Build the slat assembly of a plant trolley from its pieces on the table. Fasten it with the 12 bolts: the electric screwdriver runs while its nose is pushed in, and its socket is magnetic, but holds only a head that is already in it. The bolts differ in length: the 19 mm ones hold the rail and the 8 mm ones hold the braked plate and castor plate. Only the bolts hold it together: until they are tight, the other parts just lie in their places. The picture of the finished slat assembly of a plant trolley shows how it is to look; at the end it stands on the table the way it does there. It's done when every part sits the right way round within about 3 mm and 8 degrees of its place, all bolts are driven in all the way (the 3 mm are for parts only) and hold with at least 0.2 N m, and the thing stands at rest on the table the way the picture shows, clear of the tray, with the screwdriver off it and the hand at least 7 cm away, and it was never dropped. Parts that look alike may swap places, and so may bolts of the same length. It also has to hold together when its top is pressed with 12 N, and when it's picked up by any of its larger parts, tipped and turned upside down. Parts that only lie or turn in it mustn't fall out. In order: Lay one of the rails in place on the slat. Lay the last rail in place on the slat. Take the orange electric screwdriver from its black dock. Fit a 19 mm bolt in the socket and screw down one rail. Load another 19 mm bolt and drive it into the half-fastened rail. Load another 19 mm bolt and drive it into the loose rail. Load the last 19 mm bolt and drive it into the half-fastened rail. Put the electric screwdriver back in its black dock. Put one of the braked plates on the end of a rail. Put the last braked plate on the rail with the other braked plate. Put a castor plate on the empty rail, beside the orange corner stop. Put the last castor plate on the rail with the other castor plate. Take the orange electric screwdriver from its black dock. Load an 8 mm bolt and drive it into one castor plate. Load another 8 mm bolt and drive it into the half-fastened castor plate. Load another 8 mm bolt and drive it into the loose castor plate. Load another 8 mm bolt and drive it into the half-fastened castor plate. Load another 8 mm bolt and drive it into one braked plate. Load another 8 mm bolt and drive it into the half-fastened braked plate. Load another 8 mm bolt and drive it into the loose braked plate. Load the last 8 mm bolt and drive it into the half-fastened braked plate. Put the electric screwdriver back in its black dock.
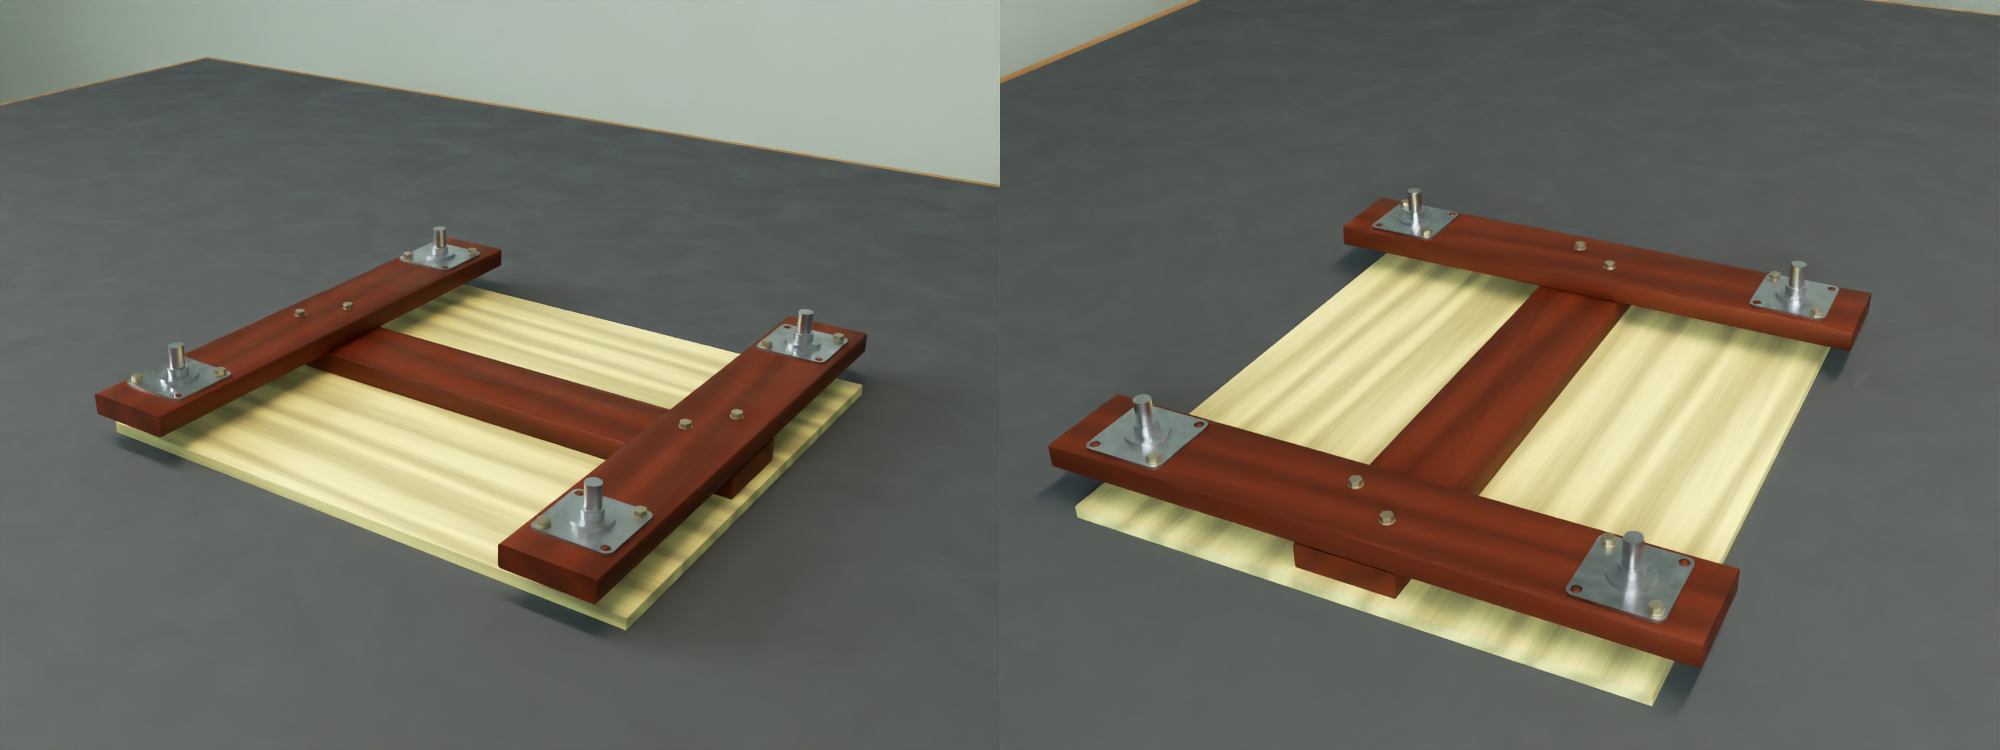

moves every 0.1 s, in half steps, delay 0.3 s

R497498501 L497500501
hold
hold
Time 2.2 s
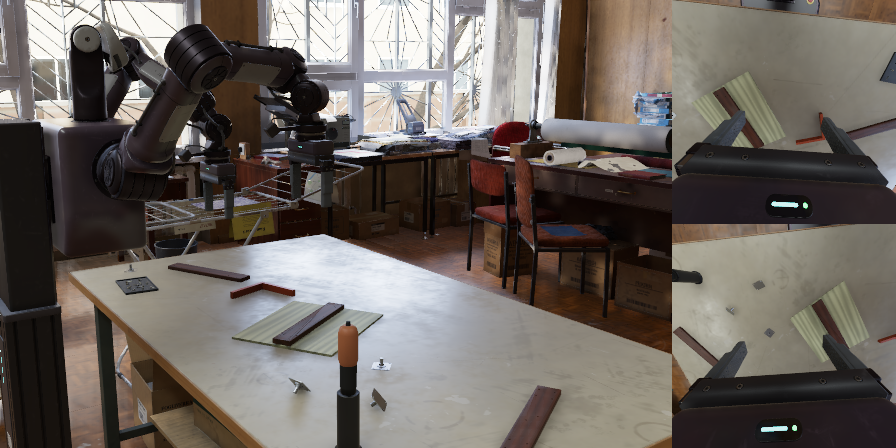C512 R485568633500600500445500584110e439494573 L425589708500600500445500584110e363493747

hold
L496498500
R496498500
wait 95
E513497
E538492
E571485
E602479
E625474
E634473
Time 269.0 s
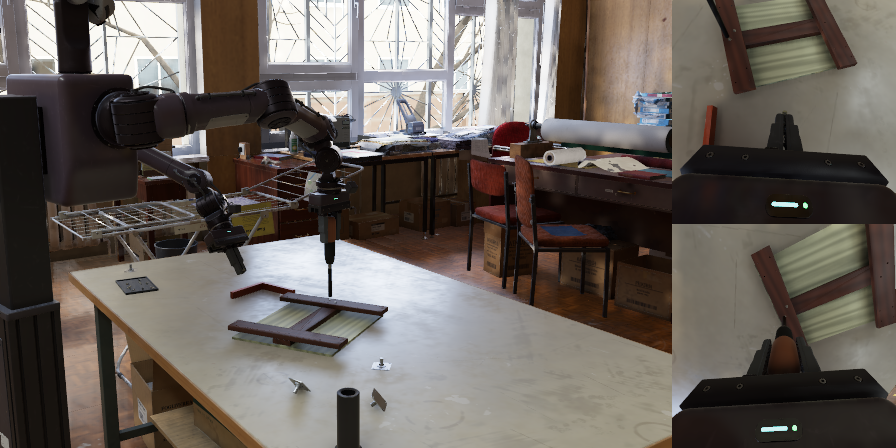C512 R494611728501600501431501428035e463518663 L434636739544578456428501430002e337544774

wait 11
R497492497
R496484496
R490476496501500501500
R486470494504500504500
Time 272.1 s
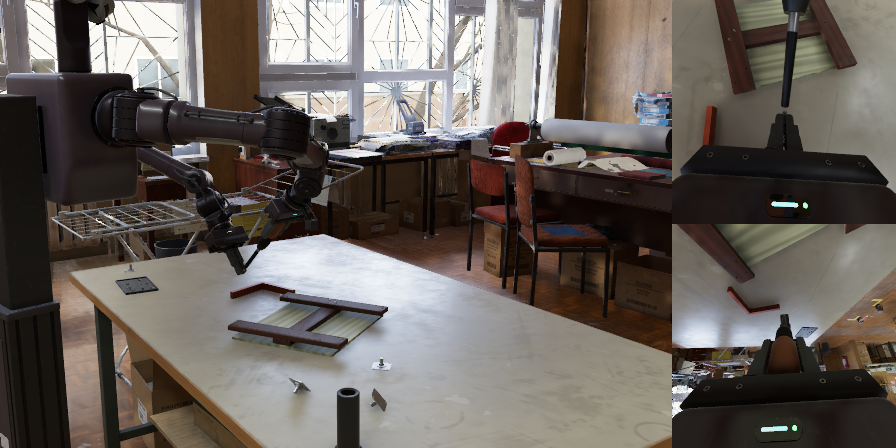C512 R456604717451571550428500431035e473529610 L434636739544578456428501430002e337544774

hold
L497498500
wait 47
L499496499
L501490496
L503488494
L503490494
L501494496
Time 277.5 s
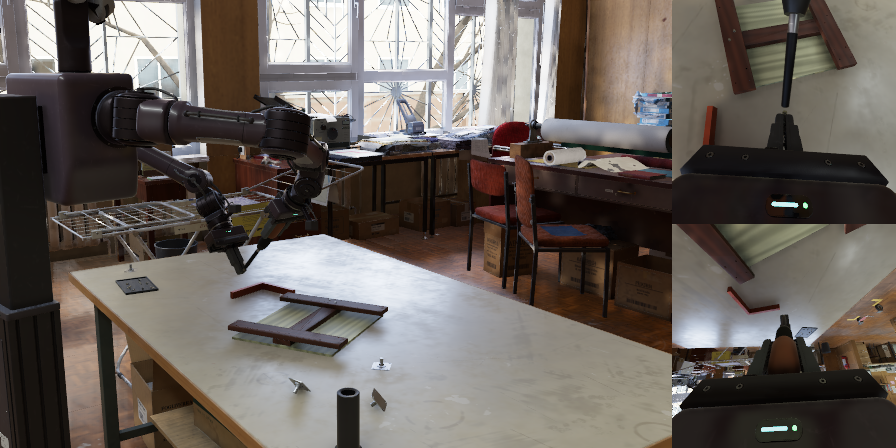C512 R456604717451571550428500431035e473529610 L434636739544578455428501430002e337544774

hold
L500498500
hold
L500496503
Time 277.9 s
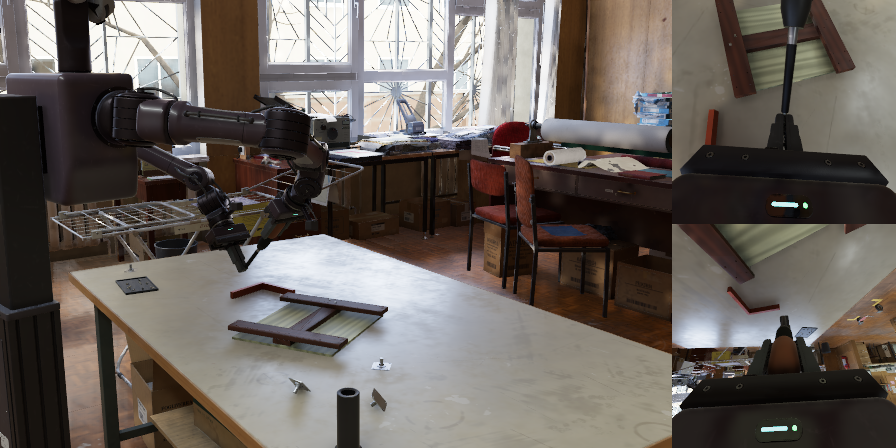C512 R456604717451571550428500431035e473529610 L435634738544578455428501430002e338543774

L497496503
L496496501
L494496500
L494496497
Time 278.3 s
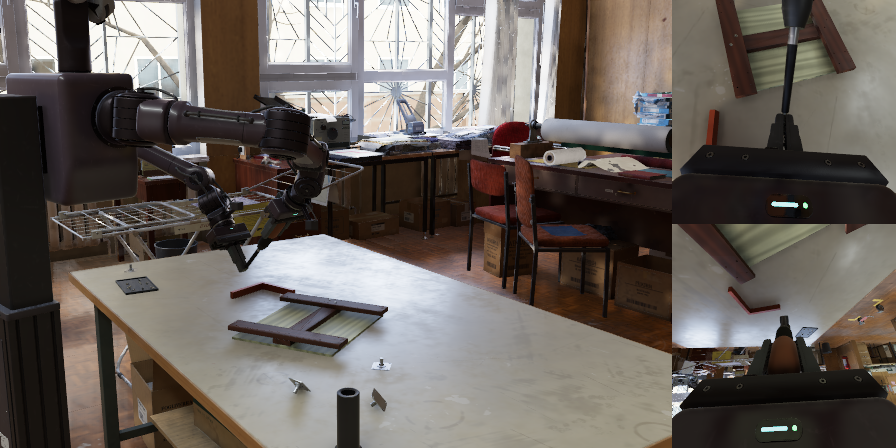C512 R456604717452571551428500431035e473529610 L436634738544578455428500431002e338543774

L497498494
R497498500504494496500 L500500494
R497498500511484489500 L501500496
R497496500518476484500 L503498497
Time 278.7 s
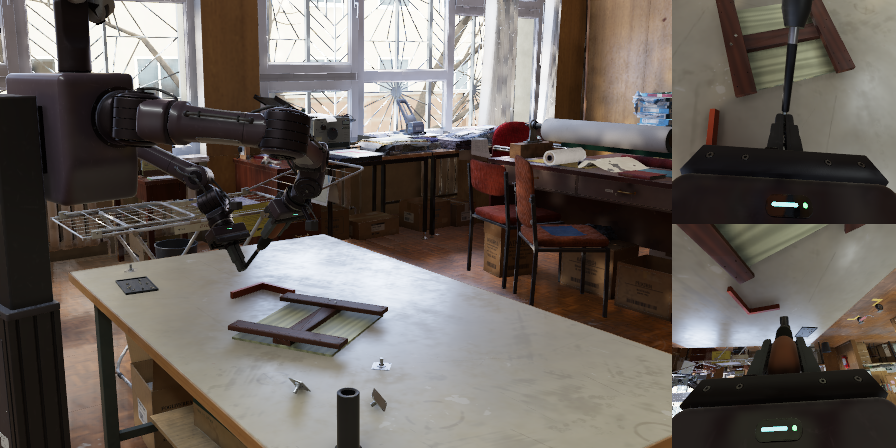C512 R456604716451571550428500431035e473529610 L435634738544578456428501430002e337543774

R499498499520474483500 L501496501
R496496499521474481500
R496498499520472480500 L499494499
R496498499518472481500 L497494497
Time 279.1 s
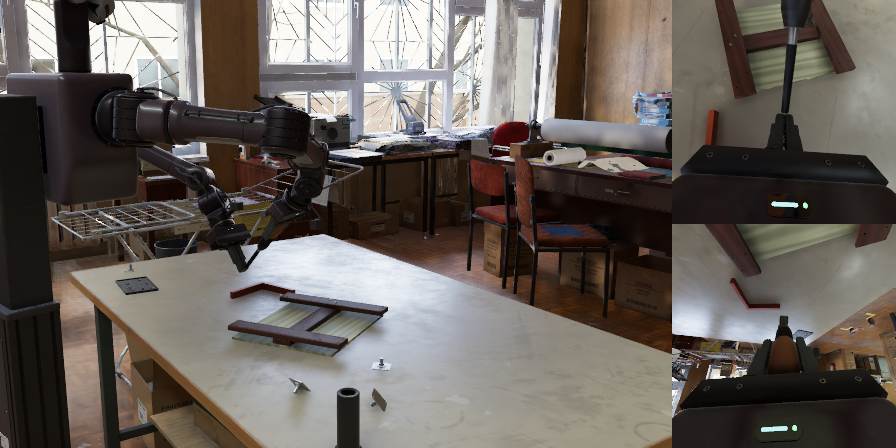C512 R456604716452572550436511424035e473529610 L436634738544578456428500430002e338543774

R497498500518474481500
R497498500518474481500 L500496497
R497498500518472481500
R496498499518472481500
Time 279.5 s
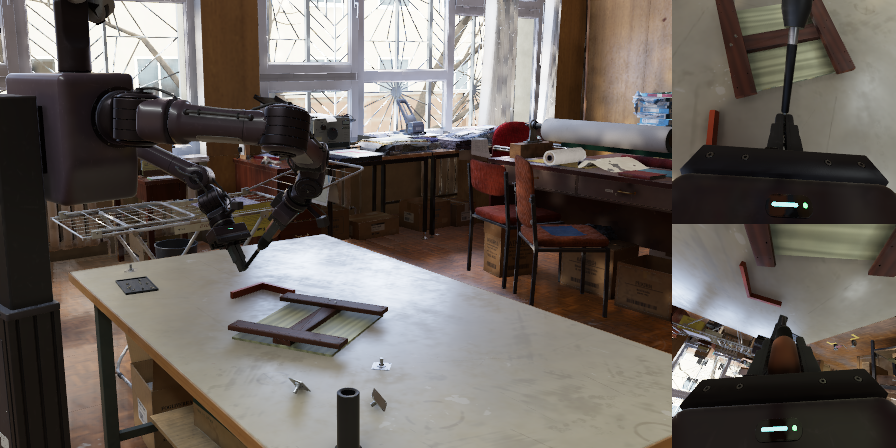C512 R456604716452571551459533415035e473528610 L436634738543578456428501430002e338543774

R494500500518474481500
R494500500518474481500
R496498499520472480500 L497496497499500499500
R496498499520472480500
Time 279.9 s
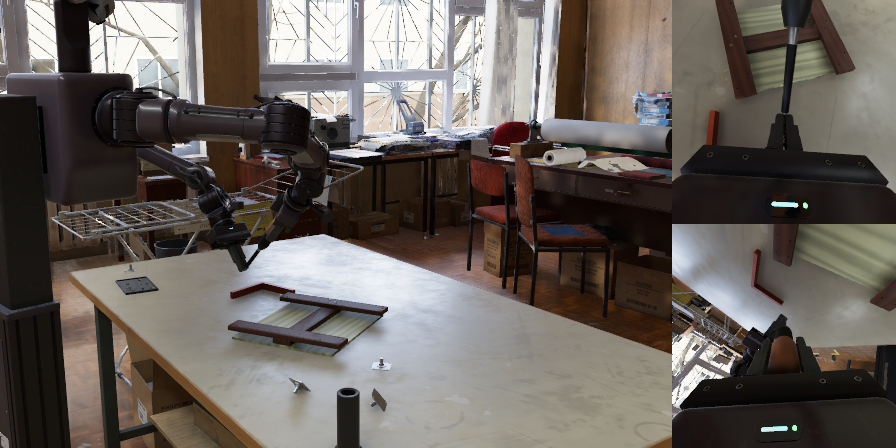C512 R457604716451571551483550415035e473527610 L436634738543578456428500430002e338543774

R496498499518474481500e503488511
R496498499517474480500 L497498500
R497498500517472480500
R497500500518472481500
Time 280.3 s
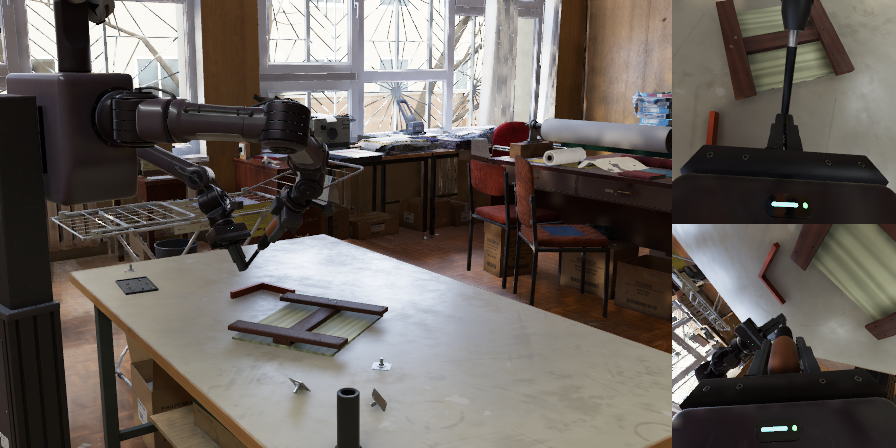C512 R456604716451570552506562422035e473526610 L436633738544578455428500430002e338543774

R497498500518474481500
R496498499513482487500
R496498499499502501500
R496498499490512510500
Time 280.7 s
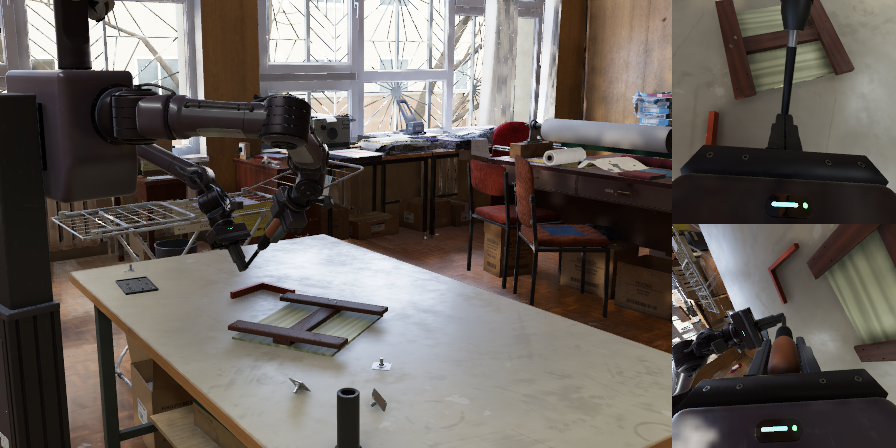C512 R456604716451570552534570437035e473524611 L436633738544578455428500430001e338542774

R497498500496504504500 L497498500
R497498500500496497500
hold
R496498499501498499500
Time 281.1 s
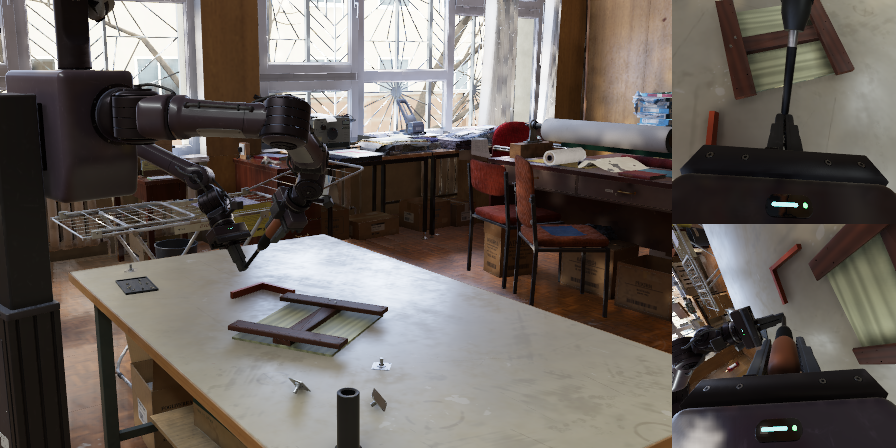C512 R456604716451570552534570437035e473524610 L436633738544578455428500430002e338542774

L497498500
hold
hold
hold
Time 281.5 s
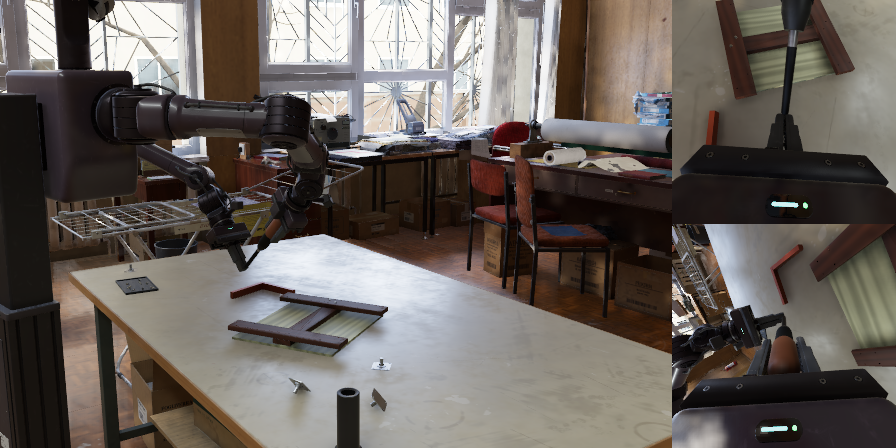C512 R456604717451570552536570439035e473524611 L436633738544578455428500430002e338542774

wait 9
L497500500500500500514
hold
hold
hold
hold
R499496499
hold
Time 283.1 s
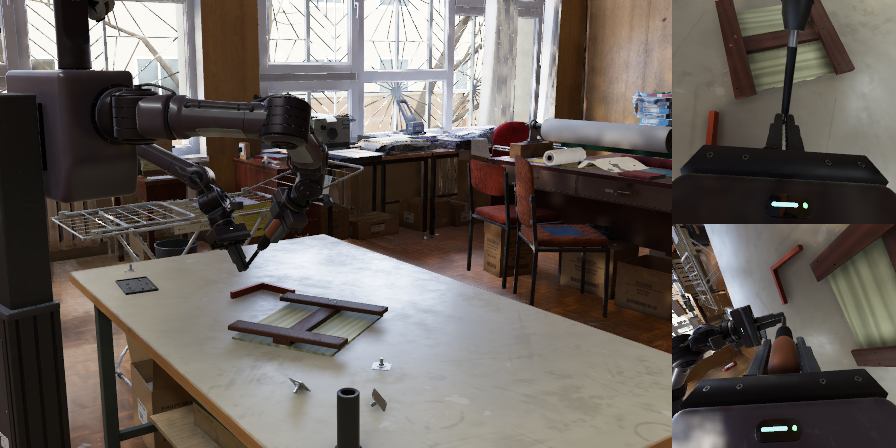C512 R456604716451570552536570438035e473524611 L436634738544578455428500431012e339542774

hold
hold
hold
hold
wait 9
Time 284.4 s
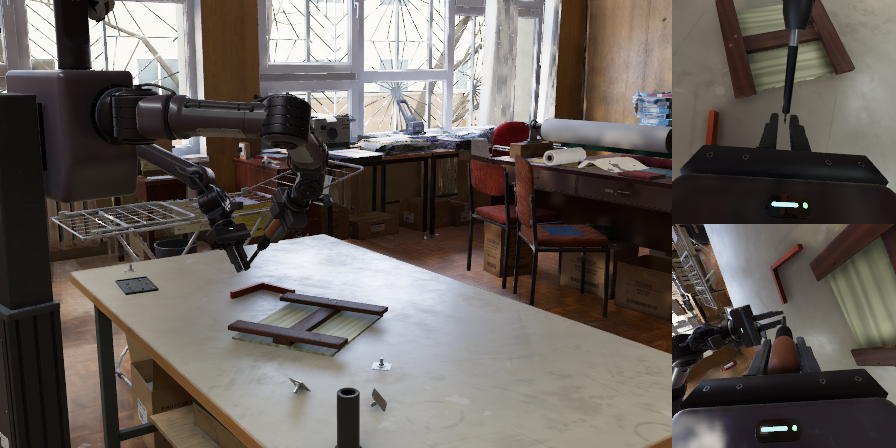C512 R456604716451570552536570438035e473524611 L436634738544578455428500430016e338542774

hold
hold
hold
hold
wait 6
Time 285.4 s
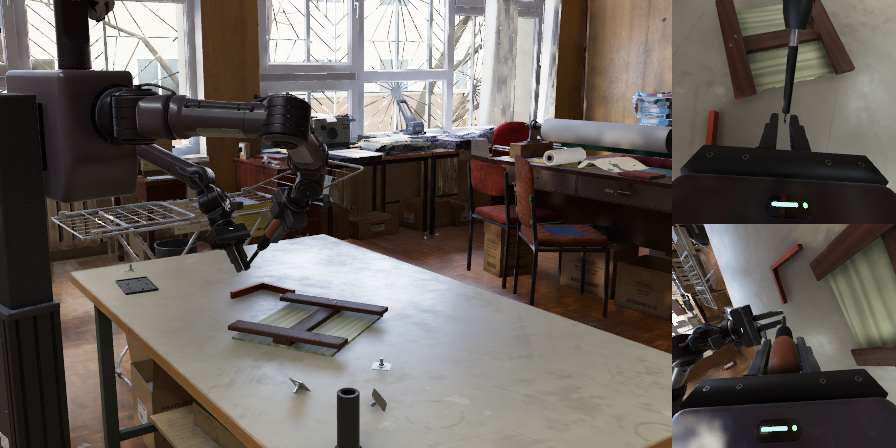C512 R456604716451570552536570438035e473524611 L436634738544578455428500430016e338542774

hold
hold
hold
hold
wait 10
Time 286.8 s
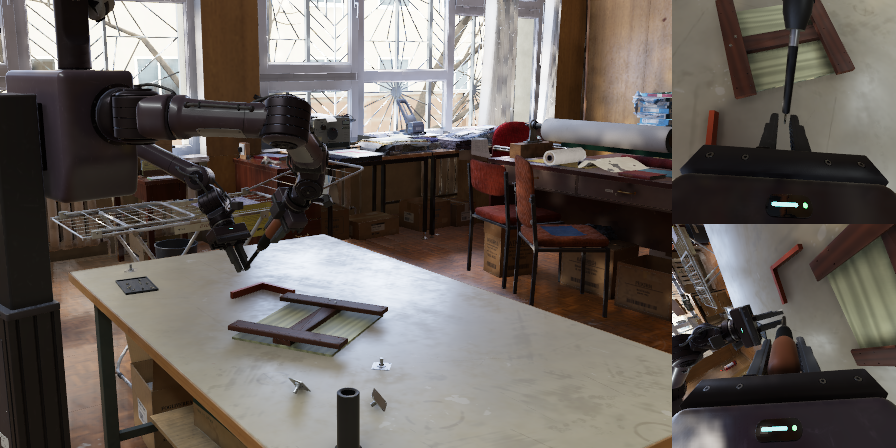C512 R456604716451570552536570438035e473524611 L436634738544578455428500430016e338542774

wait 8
R500496494497504500500 L496498501
R501496484489510500500 L493496504
R505496469479520502500 L483496511499498501500
R514496446466534503500 L468498522497492506500
R518494428455546503500 L452502532494480514493
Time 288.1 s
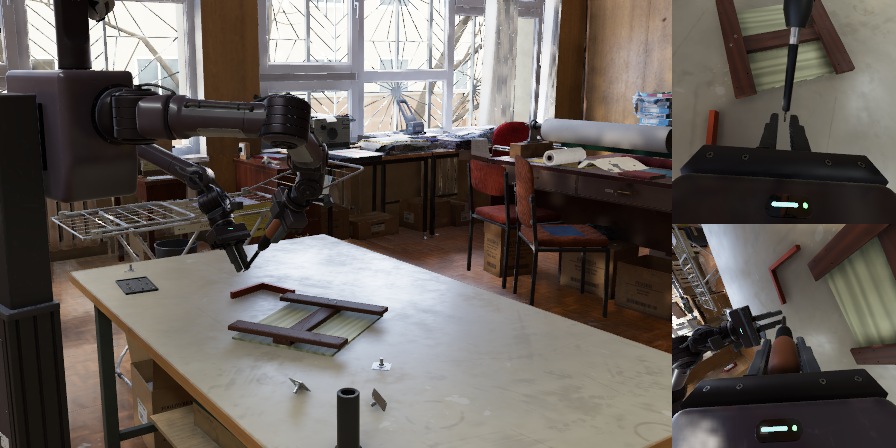C512 R457604716452571551535569437035e473523610 L436634738544578455428500430016e338542774

R518492416448556502500 L434508542489462526500
R519492409448562499500 L420516547486446537500
R522490406449566495500 L413518549482432544500
R525490404452568492500 L410516552482424547500
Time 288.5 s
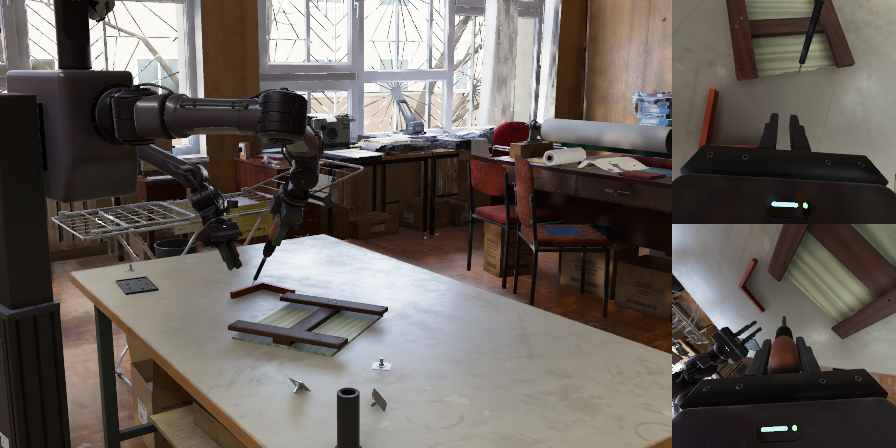C512 R460604703465584540511546412035e472521604 L428634744542580458437492423016e333541775

R525488404456570488500e494484483 L410518552485420547500
R522492409463566483500 L410520552486418545500
R516502423470558485500e497488497 L410522552488416541500
R509512442479544487500 L409522553490414538500
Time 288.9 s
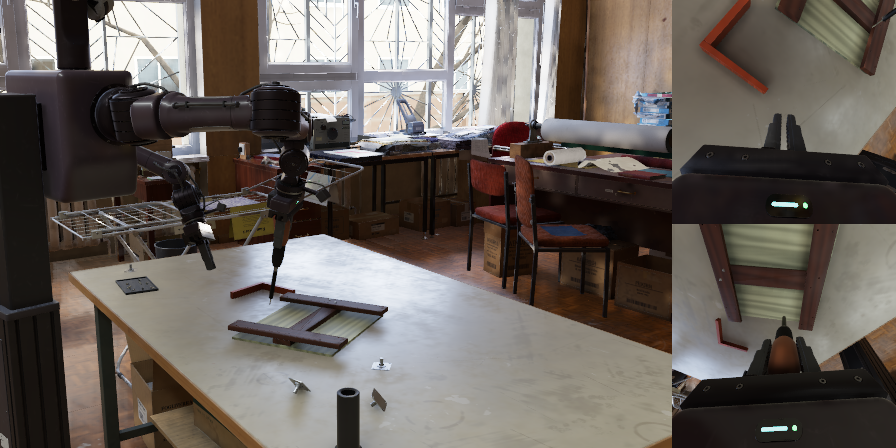C512 R466602682485597519464512408035e470518597 L408638756534588467493468406007e320541776

R505518466486526492500e503494511 L409520553495414537500
R503522483493512496500 L409518553497414534500e463494495
R501516496 L407520552497412531500
R499510499500502500500 L409520550500410528500
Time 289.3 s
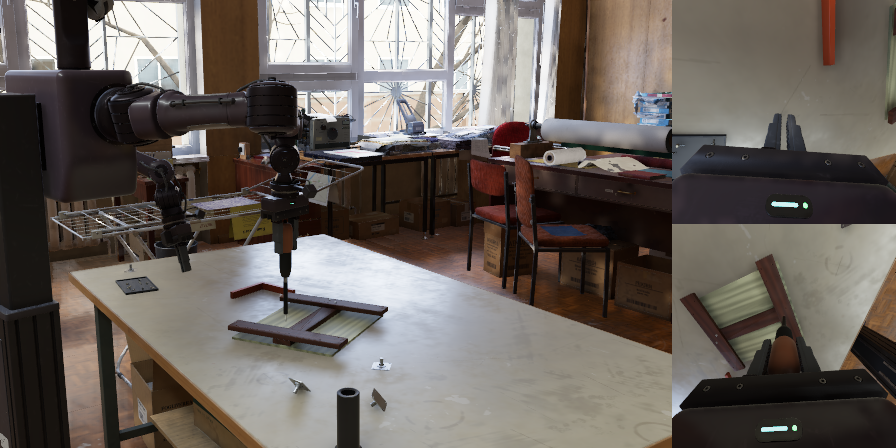C512 R469603667500600502431501427035e468516594 L388643768523595478561468427007e308541775

L407520549504408527500
L414516547509412523500
L420520542509420520500
L435522535509436514500
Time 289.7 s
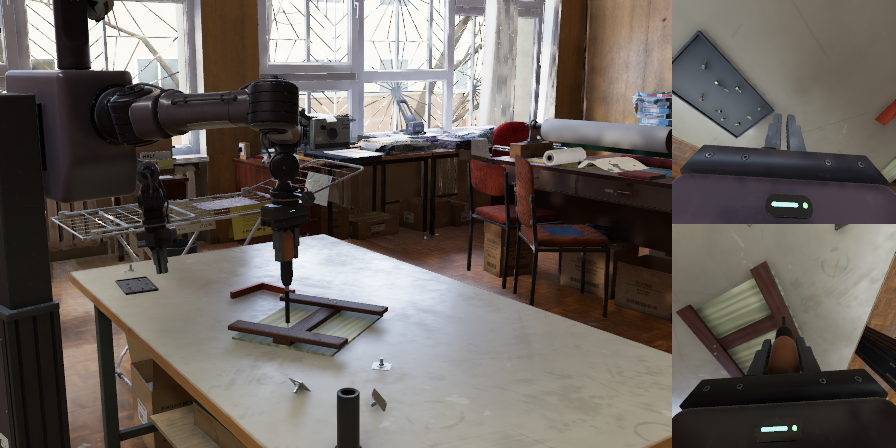C512 R470607666501600500429500430035e469515596 L368648779511599489598487485007e299540773

L456526524506456508500
L475524514503474506500
L490518504
L500510500
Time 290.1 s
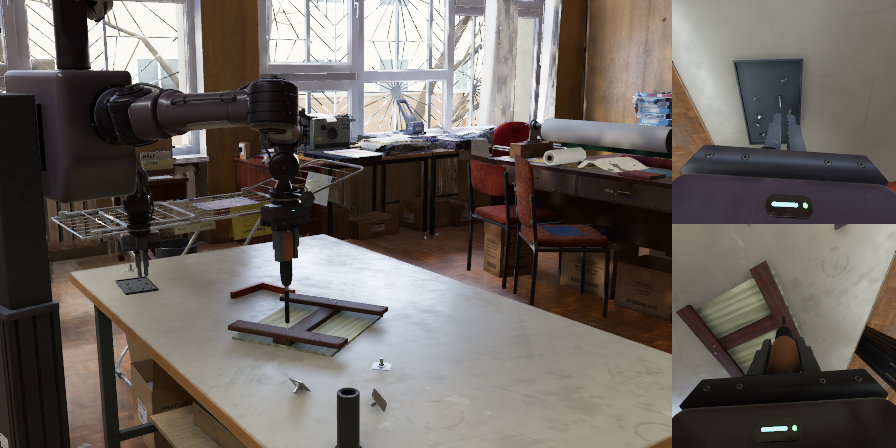C512 R470607666501600500429500430035e469516596 L352652788501600499592499540007e293540771

L501502499501500499500
hold
L497498497
hold
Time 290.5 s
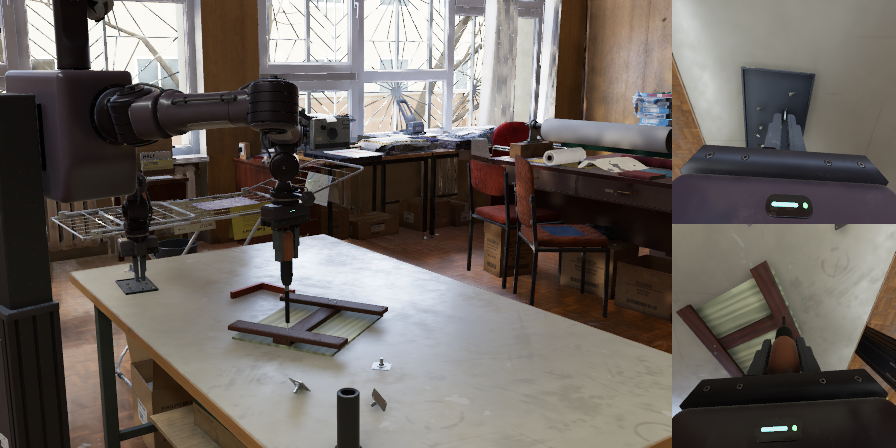C512 R470607666501600500429500430035e469516596 L350656790500600500589500547007e293542771

hold
hold
hold
hold
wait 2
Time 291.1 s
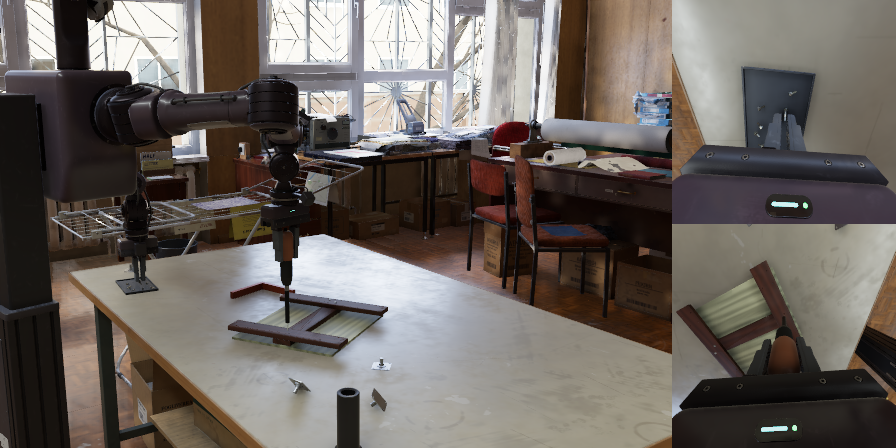C512 R470607666501600500429500430035e469516596 L350656790500600500588500547007e293541771

hold
hold
hold
hold
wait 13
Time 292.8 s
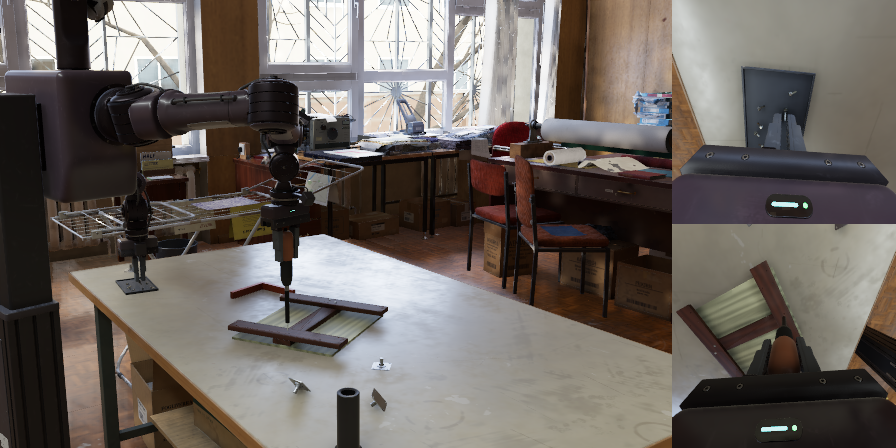C512 R470607666501600500429500430035e469516596 L350656790500600500588500547007e293541771

hold
hold
hold
hold
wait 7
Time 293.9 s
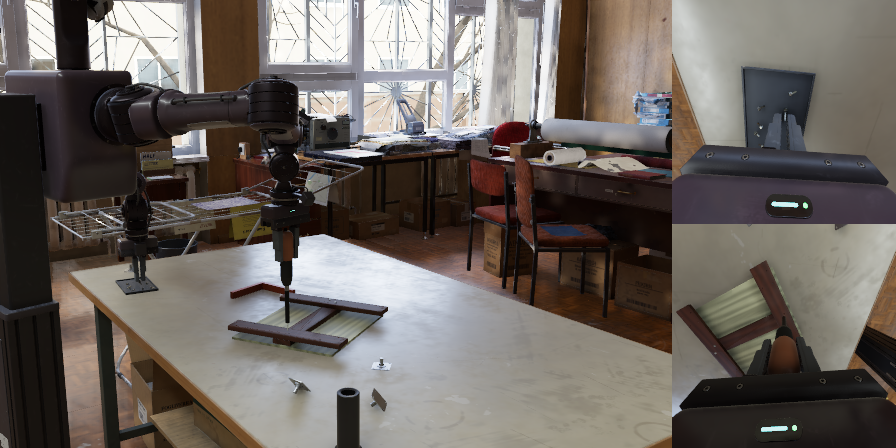C512 R470607666501600500429500430035e469516596 L350656790500600500588500547007e293541771

hold
hold
hold
hold
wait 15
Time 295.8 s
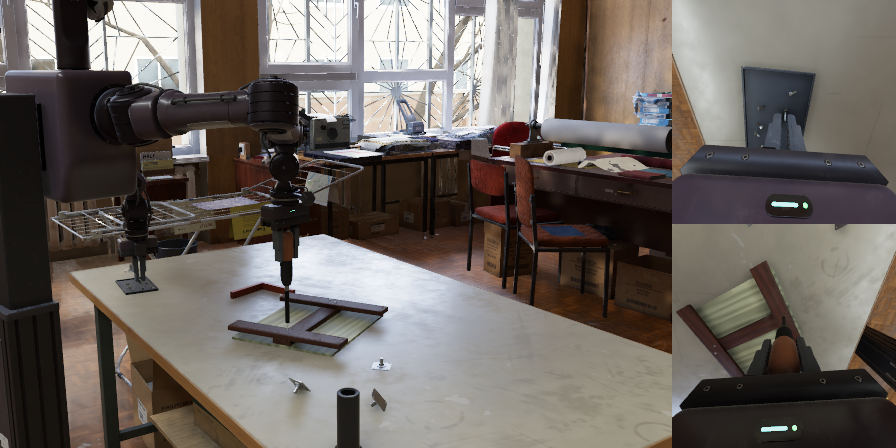C512 R470607666501600500429500430035e469516596 L350656790500600500588500547007e293541771

hold
hold
hold
hold
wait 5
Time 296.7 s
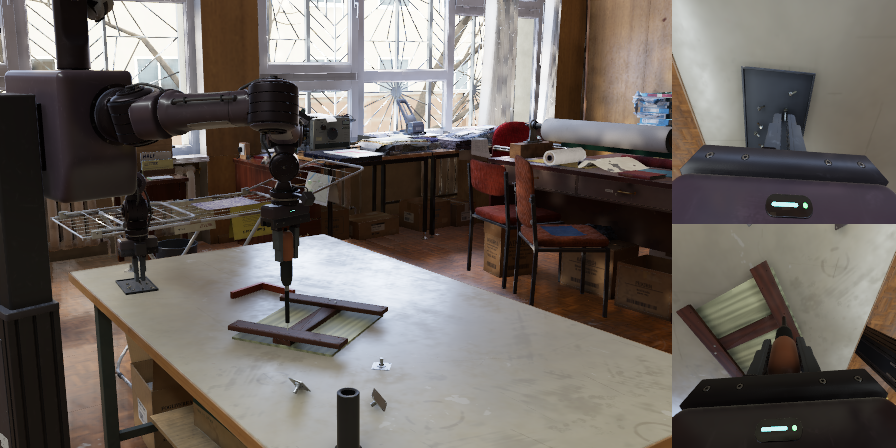C512 R470607666501600500429500430035e469516596 L350656790500600500588500547007e293541771

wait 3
R501500496 L499504499
R504502493 L500510500
R504502493 L500512500
R501502496 L499510499e514502506
R500502497 L499506499
hold
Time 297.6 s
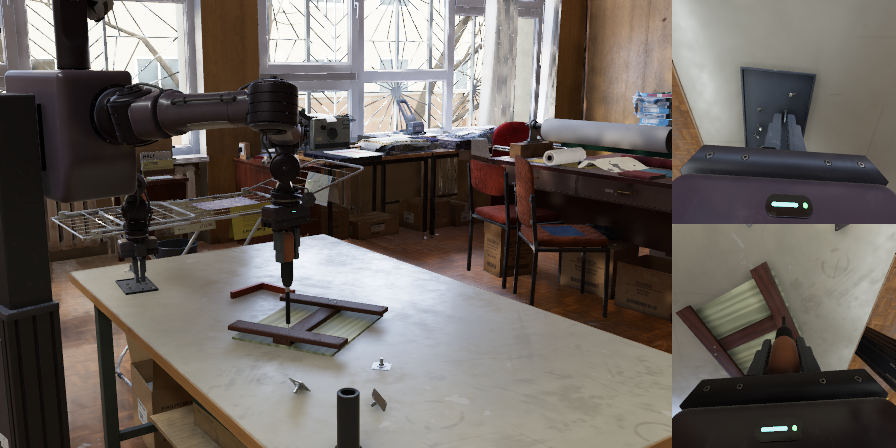C512 R470608665501600500429500430035e469516596 L350657790500600500588500547007e294542771

R500498497
hold
hold
R500498500
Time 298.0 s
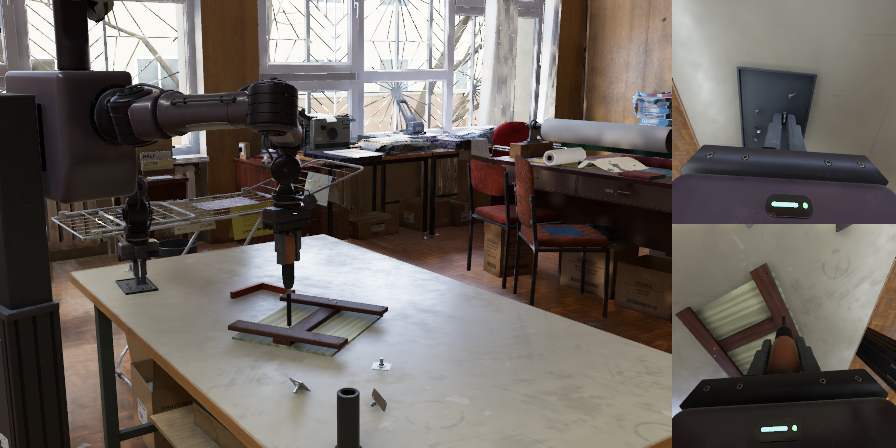C512 R471609665501600500429500430035e469516595 L350659790500600500588500547007e295542771

R497498500
R494498500
R496498499501500499500
R496498496
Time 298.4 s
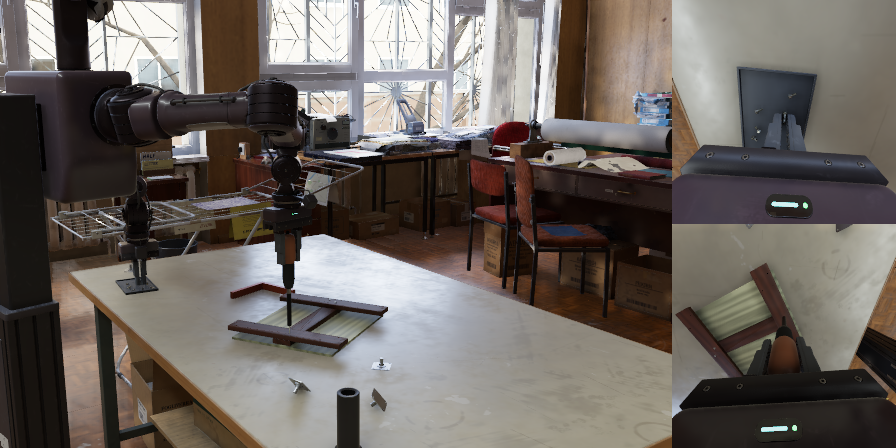C512 R471609665501600500429500430035e469516595 L350659790500600500588500547007e295542771

R499500496
R501500496
R501500499
R500500500
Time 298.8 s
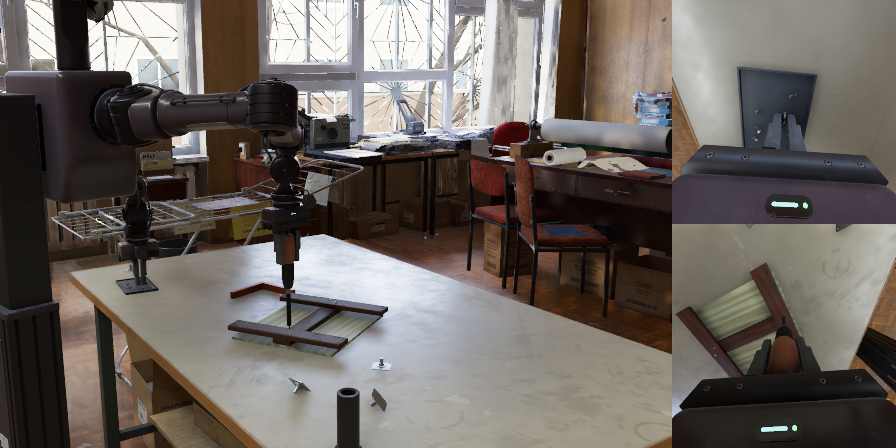C512 R470609665501600500429501430035e468516595 L350659790500600500588500547007e295542771

R499500501
R496500501
R494500497
hold
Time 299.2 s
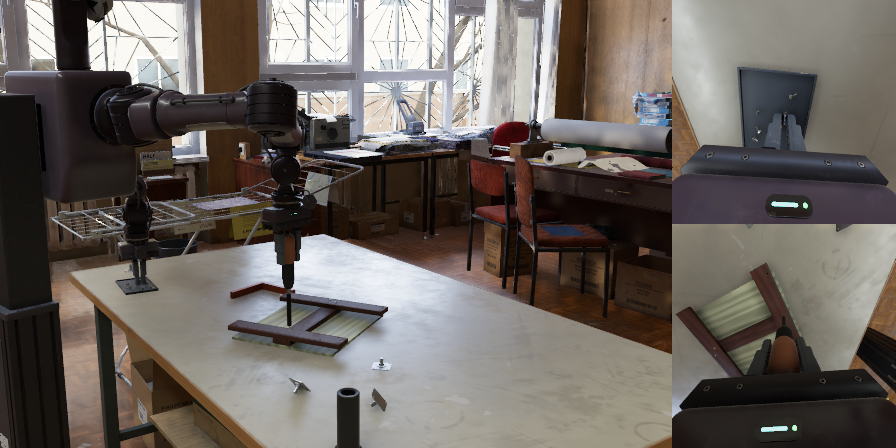C512 R471609665501600500429501430035e468516595 L350659790500600500588500547007e295542771

R499500496
R501500496
R503500500
R501502501
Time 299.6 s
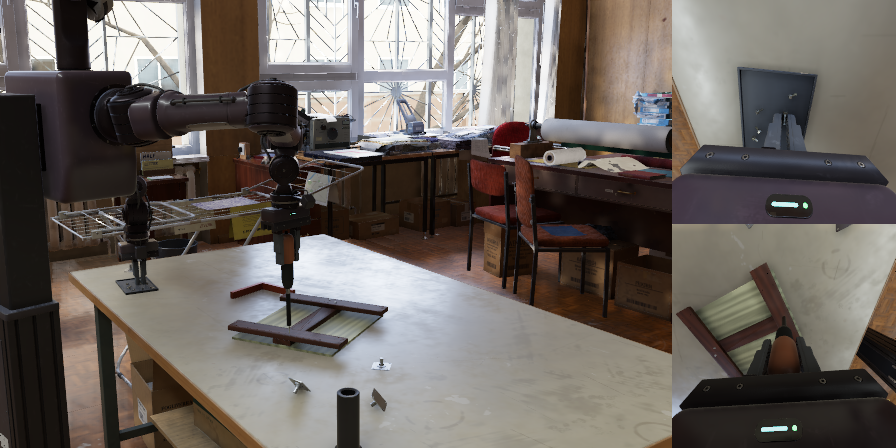C512 R470609665502600500429501430035e468516595 L350659790500600500588500547007e295542771

R499502501
R496500501
R494500497
R496502493
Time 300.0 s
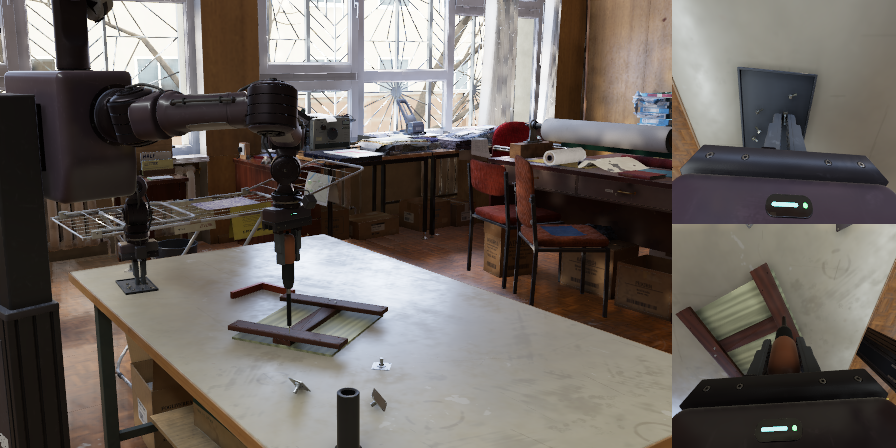C512 R471609665501600500429501430035e469516595 L350659790500600500588500547008e295542771

R499502496
R501504499
hold
hold
